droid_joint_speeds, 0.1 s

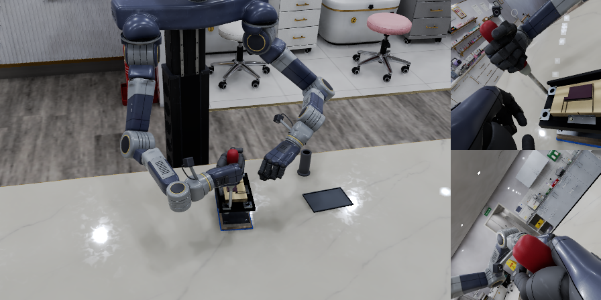R joints 21 40 -36 53 119 -97 -2, 455 -25 258, -77 63 10, 63 77 8, 0, tips 35 62 103, 20 36 71, 5 36 68, -9 32 63, -22 31 60. L joints 52 50 -80 92 83 -56 -43, 495 67 152, 11 -26 -96, -36 89 -28, 5, tips 18 -33 107, 18 -62 108, 6 -43 74, -10 -40 66, -21 -39 59. Torso joints 592. Base. Camera 1620 -558 1149, -76 32 -57, 38 93 2

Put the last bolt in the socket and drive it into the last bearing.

[-0.02, -0.02, 0.00, -0.09, -0.02, -0.02, -0.09, 1.00, 0.000, 0.000, 0.000, 0.000, 0.000, 0.000, 0.000, 0.000, 0.000, 0.000, 0.000, 0.000, 0.000, 0.000, 0.000, -0.01, 0.00, 0.00, -0.01, 0.00, 0.00, 0.00, 0.95, 0.000, 0.000, 0.000, 0.000, 0.000, 0.000, 0.000, 0.000, 0.000, 0.000, 0.000, 0.000, 0.000, 0.000, 0.000, 0.000, 0.000, 0.000, 0.00]
